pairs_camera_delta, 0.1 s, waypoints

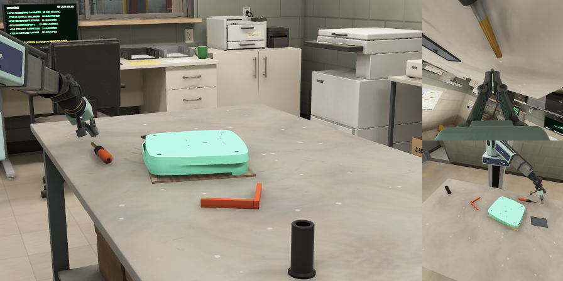R -377 -32 1963, 24 53 82, -93 37 4, 2. Base. Camera 473, -1 -97 -23

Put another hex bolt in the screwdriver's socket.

position x=-15 y=+10 z=-2 rotation rx=+0.7 ry=-7.2 rz=-12.9 grip=-2 | base forward=+0 left=+0 turn_left=+0.0
